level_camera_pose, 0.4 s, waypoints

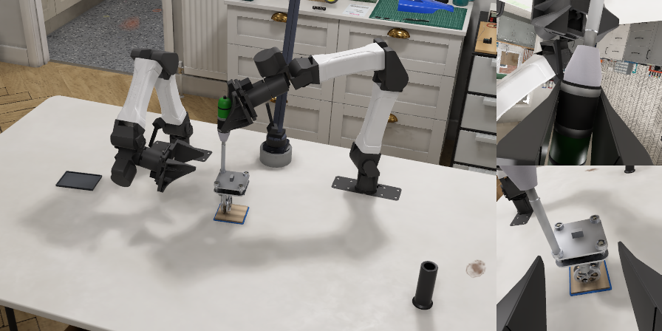R -125 985 1604, 95 22 -22, -22 0 -97, 75. L -50 893 1627, -89 39 -21, 23 1 -97, 35. Camera 1150, 1 53 85, 100 -2 0
R469746651595522478478500403075 L487723657411539479523501403035

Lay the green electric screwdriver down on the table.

R469746651595522478478499403075 L488723657410539479523501403025
